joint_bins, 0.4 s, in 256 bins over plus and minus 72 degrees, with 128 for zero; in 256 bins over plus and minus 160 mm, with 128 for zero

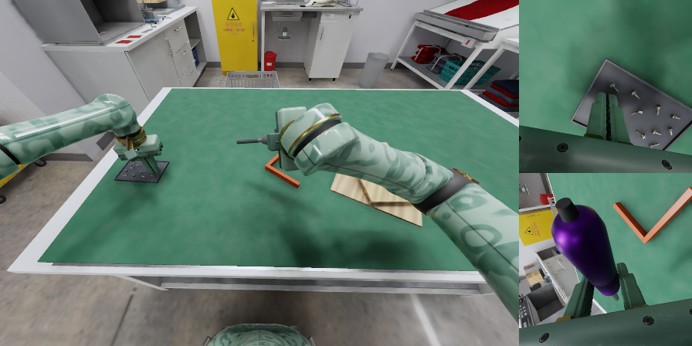R joints 80 22 -63 128 73 -133 26, 552 -50 186, 79 12 -60, -60 -10 -80, 31. L joints 98 49 -93 75 119 -98 -112, 603 357 15, -3 -1 -100, -21 98 0, 2. Torso joints 188. Base. Head 0 50. Camera 214 0 455, 65 0 -76, 0 -100 0

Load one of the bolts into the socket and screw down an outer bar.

128 128 128 128 128 128 128 1 131 129 128 130 131 124 130 0 128 128 128 128 128 128
